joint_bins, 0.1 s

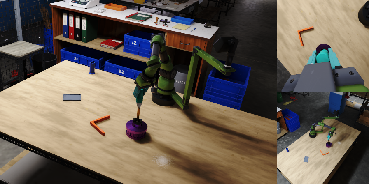R joints -28 32 37 73 -76 122 96, 321 289 246, 9 -38 -92, -97 -26 1, 38. Camera 853 1462 948, -36 -80 -47, -93 36 10

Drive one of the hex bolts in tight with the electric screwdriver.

128 128 128 128 128 127 129 1
